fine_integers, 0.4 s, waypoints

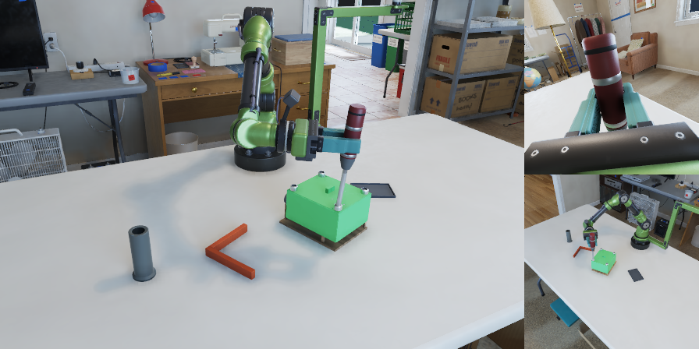R 513 -34 260, 54 84 -3, 84 -54 0, 34. Camera 1163 -548 581, -81 39 -44, 43 90 1
51279,-3380,26043,-16467,-8996,-15879,3382

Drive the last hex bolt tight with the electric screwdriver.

51189,-3338,25545,-16468,-9029,-15889,0
